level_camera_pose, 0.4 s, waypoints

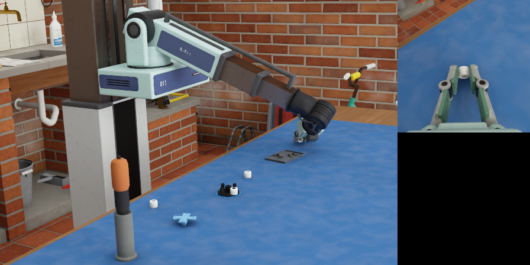R 323 596 2189, -16 53 83, 98 0 19, 20. Base. Camera 1379, -1 25 97, 100 4 0
R581649797484553583598500519020 B500500500

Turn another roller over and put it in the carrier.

R575640788484561577599509514009
